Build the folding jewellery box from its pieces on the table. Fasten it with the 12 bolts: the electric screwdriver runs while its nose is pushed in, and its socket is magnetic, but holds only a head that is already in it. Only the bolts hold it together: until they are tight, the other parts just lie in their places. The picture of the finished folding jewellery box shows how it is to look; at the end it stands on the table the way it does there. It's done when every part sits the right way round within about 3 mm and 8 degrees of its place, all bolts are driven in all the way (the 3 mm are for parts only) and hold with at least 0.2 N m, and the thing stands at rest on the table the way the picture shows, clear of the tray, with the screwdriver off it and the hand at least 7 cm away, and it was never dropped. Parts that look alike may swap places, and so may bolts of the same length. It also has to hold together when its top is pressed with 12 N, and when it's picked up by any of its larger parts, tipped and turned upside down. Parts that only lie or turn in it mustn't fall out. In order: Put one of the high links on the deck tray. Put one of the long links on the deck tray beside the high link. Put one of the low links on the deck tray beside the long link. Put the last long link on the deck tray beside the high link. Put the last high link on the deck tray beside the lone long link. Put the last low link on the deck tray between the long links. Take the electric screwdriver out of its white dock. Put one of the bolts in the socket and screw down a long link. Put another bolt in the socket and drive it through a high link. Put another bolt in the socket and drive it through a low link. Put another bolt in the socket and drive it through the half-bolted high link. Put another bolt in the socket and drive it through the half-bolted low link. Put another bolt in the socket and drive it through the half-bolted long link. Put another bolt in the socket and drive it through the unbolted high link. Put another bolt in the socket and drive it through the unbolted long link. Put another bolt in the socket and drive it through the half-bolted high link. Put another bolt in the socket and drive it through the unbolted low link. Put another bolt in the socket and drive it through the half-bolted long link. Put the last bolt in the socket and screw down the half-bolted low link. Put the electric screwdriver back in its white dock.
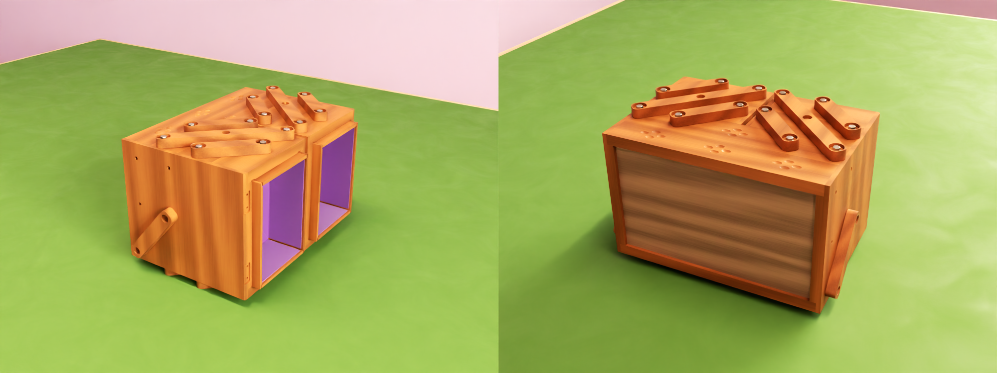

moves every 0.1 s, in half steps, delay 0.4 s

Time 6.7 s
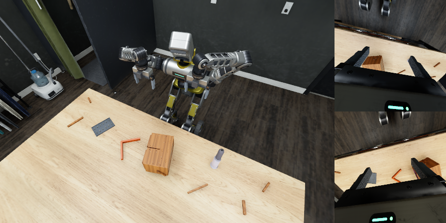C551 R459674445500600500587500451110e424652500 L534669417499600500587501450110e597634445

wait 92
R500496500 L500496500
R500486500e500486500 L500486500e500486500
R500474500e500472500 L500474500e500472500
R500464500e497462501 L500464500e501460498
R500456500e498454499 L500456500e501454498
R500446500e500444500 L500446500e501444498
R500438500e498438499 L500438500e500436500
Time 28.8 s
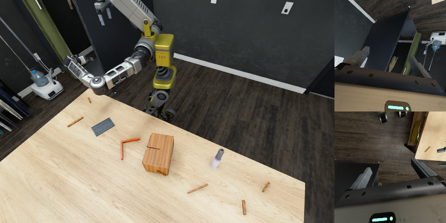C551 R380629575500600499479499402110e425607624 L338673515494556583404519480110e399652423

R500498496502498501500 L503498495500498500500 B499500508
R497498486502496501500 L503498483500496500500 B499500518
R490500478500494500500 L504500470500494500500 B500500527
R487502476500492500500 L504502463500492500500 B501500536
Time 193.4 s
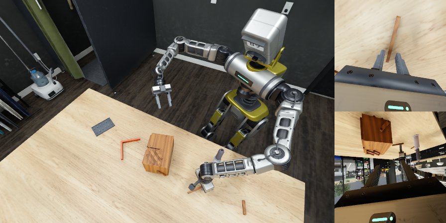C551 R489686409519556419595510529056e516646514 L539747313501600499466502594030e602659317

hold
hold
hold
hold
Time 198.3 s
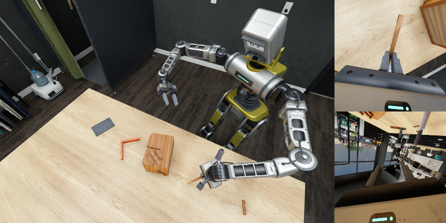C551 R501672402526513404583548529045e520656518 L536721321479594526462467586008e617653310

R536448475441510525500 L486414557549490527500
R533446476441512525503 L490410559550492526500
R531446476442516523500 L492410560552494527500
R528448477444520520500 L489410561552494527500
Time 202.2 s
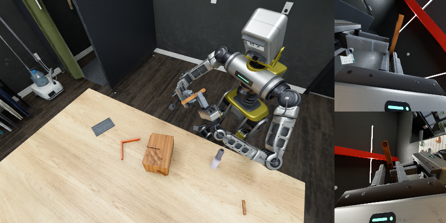C551 R523635381524430432546569444030e527697484 L528631383454430555525431432008e616696330

R500500500502500501470
hold
hold
hold
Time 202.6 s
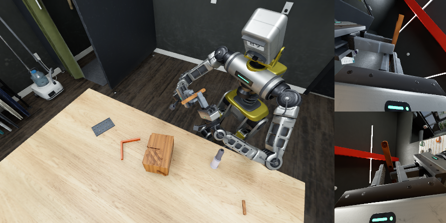C551 R523633379523430432546569445030e527697482 L528631383454430555525431432008e616696330

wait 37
L500500500500500500532
hold
hold
hold
hold
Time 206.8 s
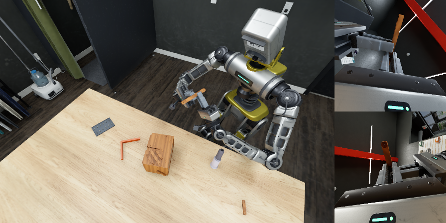C551 R523633379524431432546570445013e526696482 L528631383454430555525431432008e616696330

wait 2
L503508495
L509516489
L516530482493496500500
L523542477482492503505
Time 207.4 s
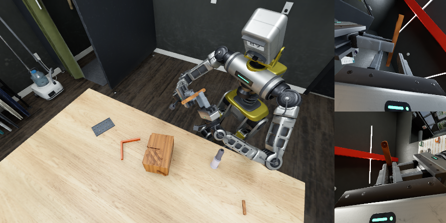C551 R523633379524431432546570445013e526696482 L528631383454430555525431432040e616696330

R499508506 L522550478466488505500
R495518516 L518550490448482508500
R494530517515490498500 L513550498438482514500
R498540511536474494500 L511550502435484515500
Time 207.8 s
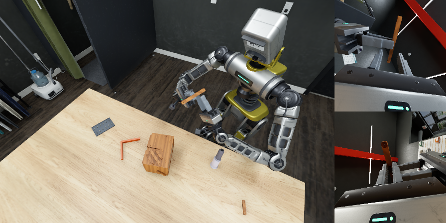C551 R523633379524431432546570445013e526696482 L531636380453432557526428436040e620697329

R498546503552466492500 L507554504436488517500
R498550496560466490500 L507554504435492519503
R498552492564470487500 L505552508438496518500
R501552491565474485500 L502546513442500519496
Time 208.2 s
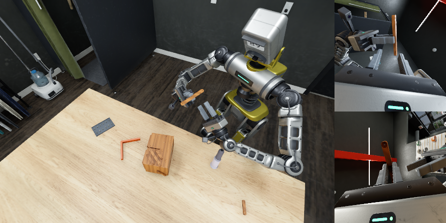C551 R522638382527437427549574454013e526695487 L535647378449454573539412472045e630688320

R501546491560480485500 L493534524457502514500
R498540492554486488500 L479520534472502509500
R499530495540492492500 L473508549486502503500
R499520497526496495500 L470502554
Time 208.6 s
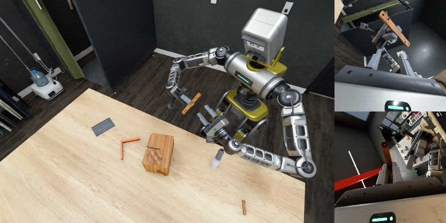C551 R522649381542470415562578503013e515674498 L536659380449486585551416517047e633677314

R499510497514498497500 L477502547
L484500530
L491500515
hold
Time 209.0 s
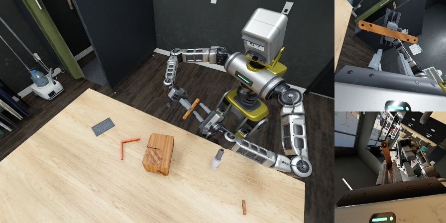C551 R522657380549497413566566535013e511658498 L531663389450499587556423531044e626673313

hold
hold
hold
hold
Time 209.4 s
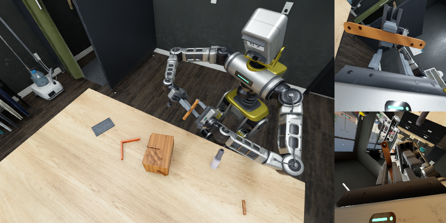C551 R522658379550500413567564538013e510656497 L528663395450499587556423531044e619674315

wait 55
B500500501
R502500497500498500500 L502500497499498502500 B500500509
R509500485500494500500 L507500485499496502500 B500500525
R520500467500490500500 L514500469500490500500 B500500542
R529500457500488500500 L522500460501488498500 B500500555
R530500462502490501500 L522500464500488500500 B500500560
R521500477502494501500 L516500477500492500500 B500500558
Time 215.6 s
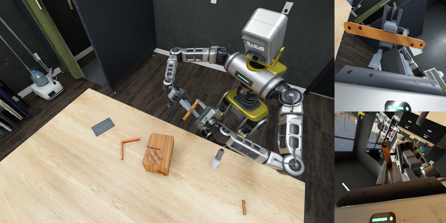C551 R523657378551499414566564539013e509656496 L529663394449499586556424532044e620673314

R506500494500498500500 L506500494500498500500 B500500549
R489500510498504499500 L491498511500504500500 B500500535
R473500526500508500500 L478498524500508500500 B500500517
R462500536500512500500 L469500533500512500500e451500496
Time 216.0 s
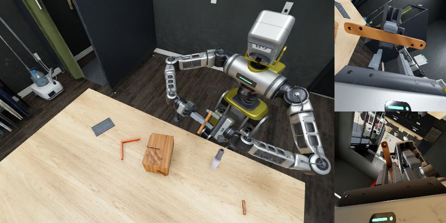C551 R539657357570500428555564553013e501656469 L541663373430499572547424545044e648672315

R464500532500512500500 L470502534500512500500
R478500522500508500500 L481500524500508500500
R489500510 L492500509500504500500
hold
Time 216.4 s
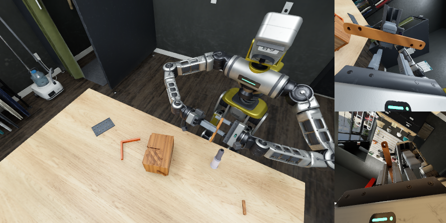C551 R547657350576500435550564558013e498656457 L547663366424499565542423549044e659672319

hold
hold
hold
hold
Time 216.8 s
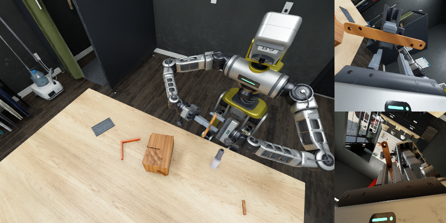C551 R541657355571500430553564555013e498656465 L543663371429499570545423546044e652673318

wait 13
R495500504 L502500497
R487500513 L512500488
R474502524498500503500 L521498477
R456506539494500513500 L532494466
R446510542488498528500 L542494453500500493504
R450512533480496549500 L551502439498500480500
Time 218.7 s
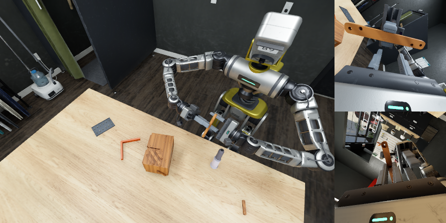C551 R541658355572500430553564555013e498656466 L543663371429499570545423546044e652673318

R457516521474494562500 L551516428496498467503
R461520514472490565500 L550532421495496455500
R463520511473486563500 L546542420494494448500
R463522508475484564500 L542550423495492446500
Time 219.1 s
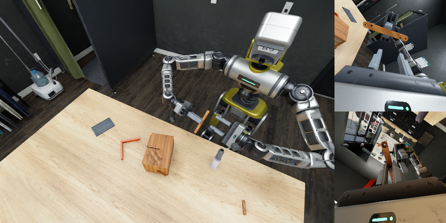C551 R532659363571504430546573551013e498655473 L550662364428501570544422546044e660671318

R464524506475480564500 L540556426493488446504
R464524506476476563500 L541560429492486448500
R464526506477474561500e498486485 L540562430491484450503
R465526504477470561500 L538566429489480449500
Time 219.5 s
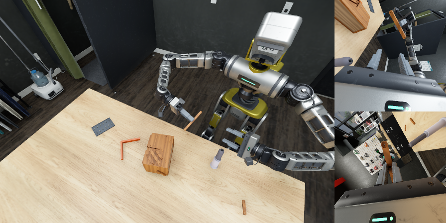C551 R523663366570524432502594535013e498652474 L561668347431526567516414549047e670660317

R465526504478468559500 L535568430488478451500
R463528503479464558500 L536570433487476452500
R463526503481462559500 L536570433486474454503
R465526504482458557500 L533572434485474456500
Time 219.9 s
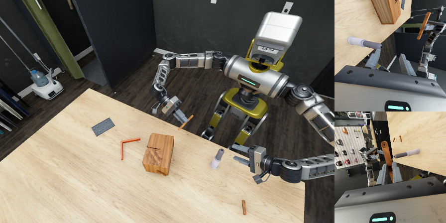C551 R515668368564544438453587513013e497650472 L570681331440555559477418553053e673654317

R463528503484456553500 L532574435484472457500
R464530502487454553500 L531576437481470458500
R467528501488450551500 L532578440478468459500
R467528501490448548500 L531580444476468462500e471500494
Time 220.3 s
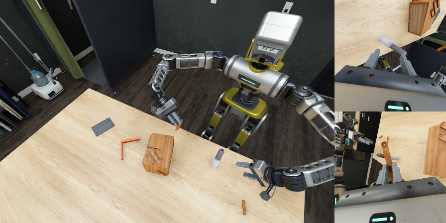C551 R507674368556562445420557483013e497648467 L578697316456579543440439551056e671651316

R467530501491446546500e501488471 L527582451476468467500
R467532501494444545500 L521584457476468469500
R467530501495444544500 L518582466478474475500
R468534499499442541500 L511578478486484485500
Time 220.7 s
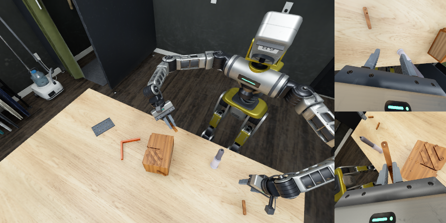C551 R499680369546577456417520448013e497647461 L585714302477594523414469541056e665652315

R468532499501440538500 L504564489492492493500
R471532501502438536500 L502544497
R473532502504436535500 L500524500
R474534501508436533500 L500510500
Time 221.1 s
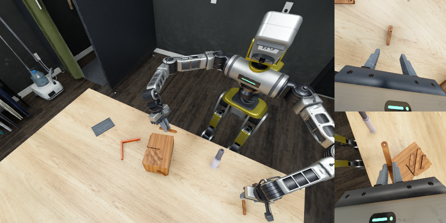C551 R492687369533589468444491418013e498646454 L591732293497600504403496522056e657654314

R473536498510436530500
R475538499512434526500
R478540501513440522500
R485544502511452516500
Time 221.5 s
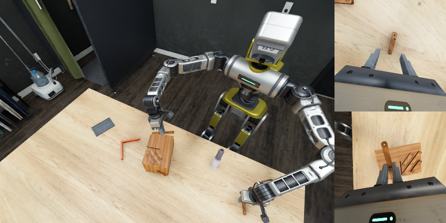C551 R485694369519596482492483402013e499646447 L591742291500600500402500518056e653658315

R489546503508468510500
R495538501504486505500
R498526499
R500510500
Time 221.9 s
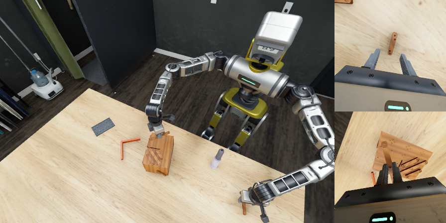C551 R480703369505600496541495409013e502647439 L591743291500600500402500519056e653658315

R500502500
R500500500
hold
hold
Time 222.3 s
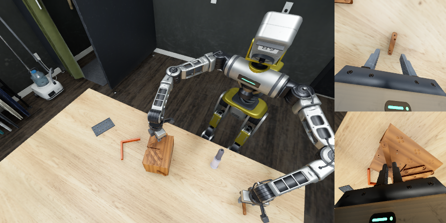C551 R478711369500600500554500416013e503650437 L591743291500600500402500519056e653658315

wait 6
R500500500500498500500
hold
hold
hold
R500506500
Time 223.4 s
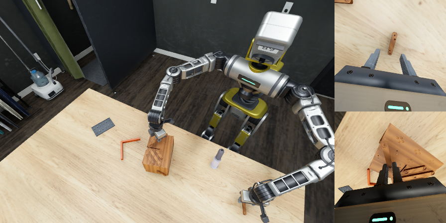C551 R478711369500600500554500416013e503650437 L591743291500600500402500519056e653658315

R501512503
R501516503
R499518502
R500516500
R500512500497500501500
